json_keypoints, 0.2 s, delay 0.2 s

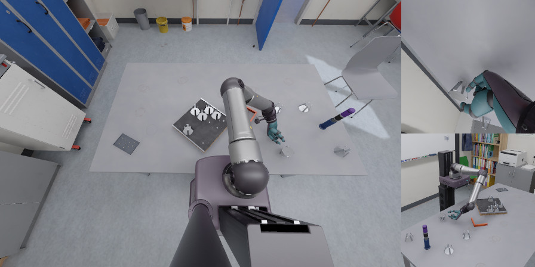R 310 -339 73, -83 -56 0, 0 1 -100, 16, tips 15 25 125, 15 68 125, 6 44 74, -10 40 66, -21 39 59. Base. Camera 3 154 850, 41 1 -91, 1 -100 0
{"arm": {"points": [409.1, -271.1, 73.8, 309.9, -338.7, 91.3, 309.9, -338.5, 55.4], "thumb": [14.8, 25.2, 124.6], "index": [15.2, 68.4, 125.4], "middle": [5.9, 43.8, 74.3], "ring": [-9.7, 40.1, 66.2], "little": [-20.9, 39.0, 59.4]}, "base": [0.0, 0.0, 0.000]}

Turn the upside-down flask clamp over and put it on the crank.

{"arm": {"points": [383.3, -290.5, 56.2, 283.9, -357.6, 74.2, 283.6, -357.4, 38.9], "thumb": [14.7, 25.3, 124.6], "index": [15.3, 68.4, 125.7], "middle": [5.8, 44.0, 74.6], "ring": [-9.8, 40.2, 66.3], "little": [-21.1, 39.3, 58.9]}, "base": [0.1, 0.2, 0.000]}
